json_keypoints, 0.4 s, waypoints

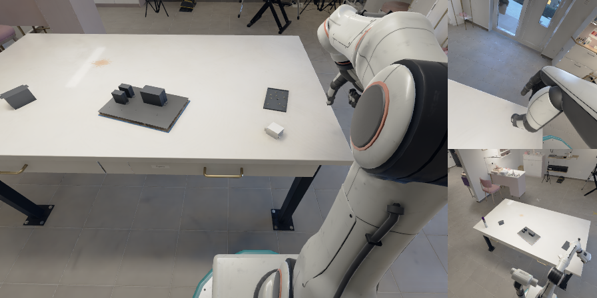R 612 -248 130, 22 1 -98, -12 -99 -4, 38, tips 21 25 176, 22 108 178, 8 62 106, -14 57 94, -30 56 84. Base. Head 0 50. Camera 18 156 592, 64 0 -77, 0 -100 0
{"arm": {"points": [585.5, -249.6, 246.7, 615.1, -219.4, 130.7, 608.0, -277.2, 128.5], "thumb": [21.1, 25.2, 176.3], "index": [21.7, 108.1, 178.1], "middle": [8.5, 61.7, 105.6], "ring": [-13.9, 56.8, 93.7], "little": [-30.4, 55.6, 84.3]}, "base": [0.0, 0.0, 0.000], "head": [0.000, 0.874]}

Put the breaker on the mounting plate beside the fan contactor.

{"arm": {"points": [589.0, -245.7, 237.0, 607.6, -192.3, 126.8, 625.2, -250.1, 118.7], "thumb": [21.1, 23.1, 176.3], "index": [21.6, 108.1, 178.1], "middle": [8.4, 61.7, 105.8], "ring": [-14.0, 57.6, 93.0], "little": [-30.2, 55.6, 84.4]}, "base": [-0.1, -0.5, 0.000]}
